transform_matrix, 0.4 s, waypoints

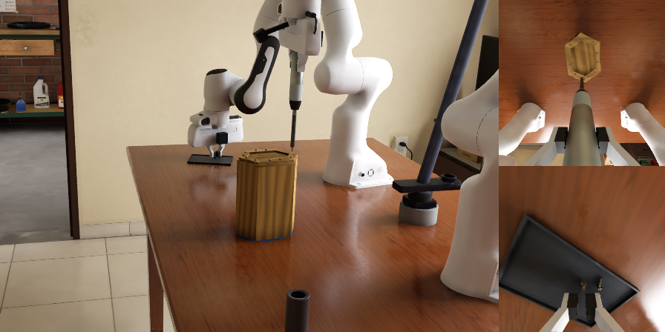R 425 -629 26, 0 0 -100, -95 -31 0, 9. L 368 10 419, 2 0 -100, 0 -100 0, 31. Camera 860 1435 626, -25 -92 -29, -97 25 3
right matrix: 0.305 -0.952 0.000 0.425 -0.952 -0.305 -0.002 -0.629 0.002 0.000 -1.000 0.026; gripper: 0.009
left matrix: 1.000 0.001 0.018 0.368 0.001 -1.000 -0.003 0.010 0.018 0.003 -1.000 0.419; gripper: 0.031

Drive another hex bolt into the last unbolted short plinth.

right matrix: 0.329 -0.944 0.000 0.424 -0.944 -0.329 -0.002 -0.628 0.002 0.000 -1.000 0.023
left matrix: 1.000 0.001 0.018 0.368 0.001 -1.000 -0.003 0.010 0.018 0.003 -1.000 0.418; gripper: 0.022
